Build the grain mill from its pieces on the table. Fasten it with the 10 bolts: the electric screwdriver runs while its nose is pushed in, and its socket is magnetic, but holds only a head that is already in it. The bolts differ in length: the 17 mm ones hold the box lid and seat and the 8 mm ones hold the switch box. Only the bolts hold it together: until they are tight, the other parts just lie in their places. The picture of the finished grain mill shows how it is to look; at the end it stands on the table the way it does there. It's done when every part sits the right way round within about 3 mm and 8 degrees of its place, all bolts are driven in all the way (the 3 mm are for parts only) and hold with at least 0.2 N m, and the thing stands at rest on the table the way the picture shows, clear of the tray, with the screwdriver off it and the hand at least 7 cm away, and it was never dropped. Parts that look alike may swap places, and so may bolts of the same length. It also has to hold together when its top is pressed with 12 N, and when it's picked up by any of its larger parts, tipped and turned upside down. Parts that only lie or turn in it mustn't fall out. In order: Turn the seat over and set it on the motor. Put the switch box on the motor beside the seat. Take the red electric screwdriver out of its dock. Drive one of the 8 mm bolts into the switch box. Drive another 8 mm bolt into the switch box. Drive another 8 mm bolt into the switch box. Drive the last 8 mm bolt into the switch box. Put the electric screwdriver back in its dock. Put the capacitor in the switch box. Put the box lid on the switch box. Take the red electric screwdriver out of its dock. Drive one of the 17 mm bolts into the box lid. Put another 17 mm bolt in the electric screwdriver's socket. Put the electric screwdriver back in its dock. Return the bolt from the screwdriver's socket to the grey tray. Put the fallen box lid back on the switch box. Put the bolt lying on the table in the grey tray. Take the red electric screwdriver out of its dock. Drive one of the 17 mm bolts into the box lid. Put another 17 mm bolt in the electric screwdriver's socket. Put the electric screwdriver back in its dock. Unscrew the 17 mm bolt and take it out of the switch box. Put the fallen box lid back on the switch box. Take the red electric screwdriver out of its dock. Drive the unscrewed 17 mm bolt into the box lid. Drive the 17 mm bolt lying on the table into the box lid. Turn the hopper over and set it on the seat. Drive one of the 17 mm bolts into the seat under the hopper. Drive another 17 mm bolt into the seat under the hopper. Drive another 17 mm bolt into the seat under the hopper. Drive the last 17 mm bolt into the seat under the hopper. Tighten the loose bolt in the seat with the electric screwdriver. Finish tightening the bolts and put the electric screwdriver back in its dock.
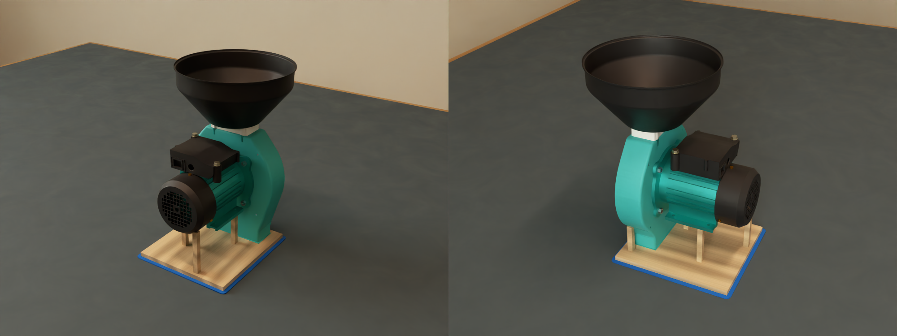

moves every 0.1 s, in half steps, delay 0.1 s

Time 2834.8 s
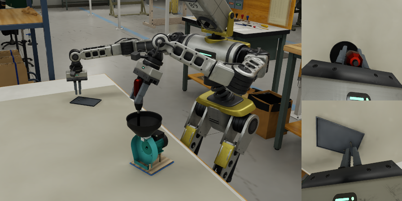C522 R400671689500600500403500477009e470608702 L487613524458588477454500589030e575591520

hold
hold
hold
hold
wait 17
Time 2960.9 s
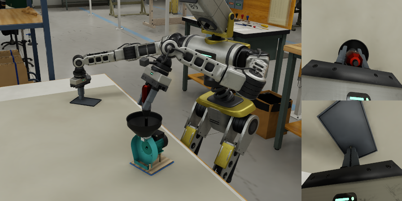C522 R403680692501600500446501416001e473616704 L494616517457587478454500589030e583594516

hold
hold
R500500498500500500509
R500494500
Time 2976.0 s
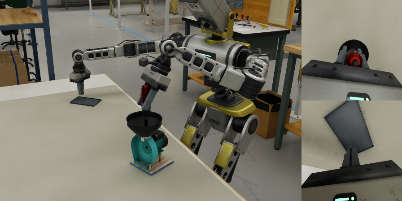C522 R403673692501600500446501416002e474612706 L494616517457588478454500589030e583594516

hold
hold
hold
hold
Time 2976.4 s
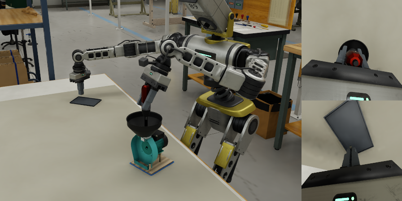C522 R403673692501600500446501416002e474612706 L494616517457588478454500589030e583594516

hold
hold
hold
hold
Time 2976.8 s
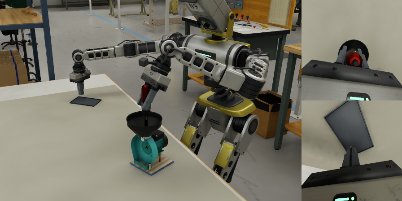C522 R403673692500600500446501416002e474612706 L494616517457588478454500589030e583594516

hold
hold
L502500500
L502504500
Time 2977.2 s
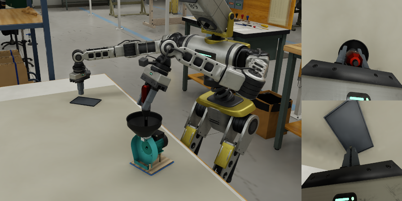C522 R403673692500600500446501416002e474612706 L494616517457588478454500589030e583594516

L502510500
L500514500
hold
hold
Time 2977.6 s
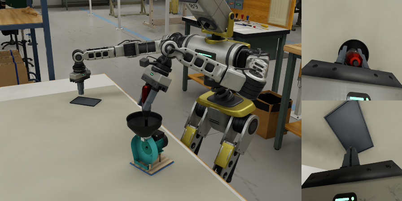C522 R403673692500600500446500416002e474612706 L494616517457587477454500589030e584594516

hold
hold
hold
hold
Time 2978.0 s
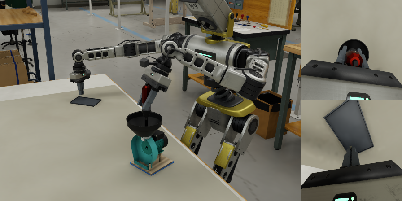C522 R403673692500600500446501416002e474612706 L494616517457587477454500589030e583594516

hold
hold
hold
hold
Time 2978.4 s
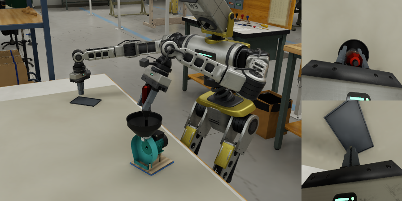C522 R403673692500600500446501416002e474612706 L494616517457587478454500589030e583594516

hold
hold
hold
hold
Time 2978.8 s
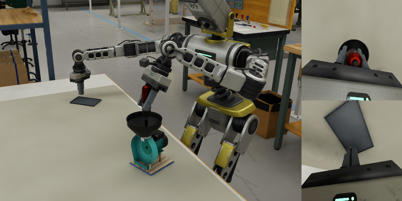C522 R403673692500600500446501416002e474612706 L494616517457587478454500589030e583594516

hold
hold
hold
hold
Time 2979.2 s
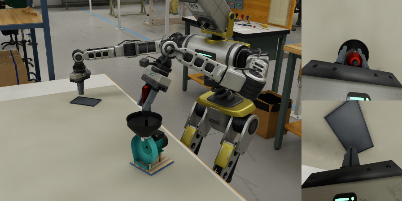C522 R403673692500600500446501416002e474612706 L494616517457587478454500589030e583594516

hold
hold
hold
hold
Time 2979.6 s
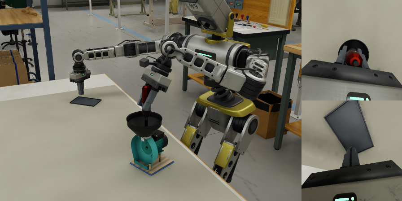C522 R403673692500600500446501416002e474612706 L494616517457587478454500589030e583594516

hold
hold
hold
hold
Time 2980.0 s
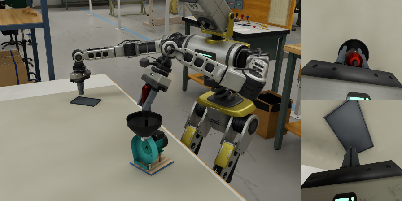C522 R403673692500600500446501416002e474612706 L494616517457587478454500589030e583594516

hold
hold
hold
hold
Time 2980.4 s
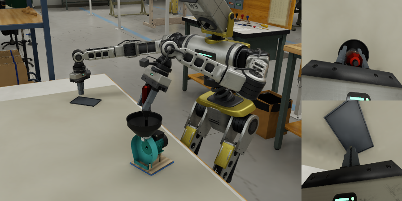C522 R403673692500600500446501416002e474612706 L494616517457587478454500589030e583594516

hold
hold
hold
hold
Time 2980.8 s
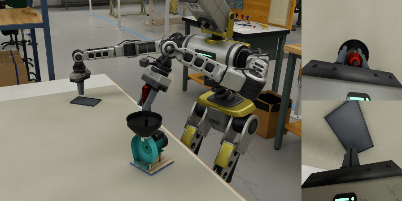C522 R403673692500600500446501416002e474612706 L494616517457587478454500589030e583594516

hold
hold
hold
hold
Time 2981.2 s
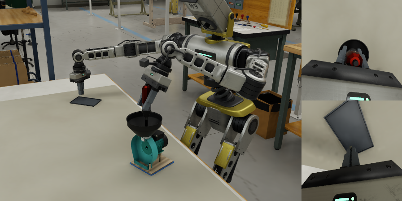C522 R403673692500600500446501416002e474612706 L494616517457587477454500589030e583594516

hold
hold
hold
hold
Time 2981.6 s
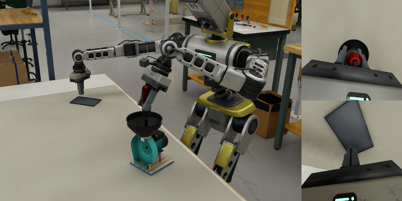C522 R403673692500600500446501416002e474612706 L494616517457587478454500589030e583594516

hold
hold
hold
hold
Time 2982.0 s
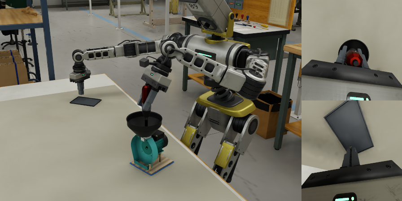C522 R403673692500600500446501416002e474612706 L494616517457587477454500589030e583594516

hold
hold
hold
L500512500
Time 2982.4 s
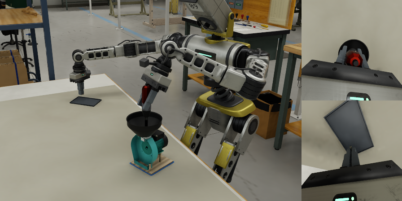C522 R403673692500600500446501416002e474612706 L494616517457587477454500589030e583594516

hold
hold
L498512498
hold
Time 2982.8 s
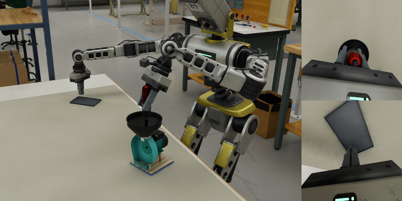C522 R403673692500600500446501416002e474612706 L494617517457587477454500589030e583594516

hold
hold
hold
L500510500
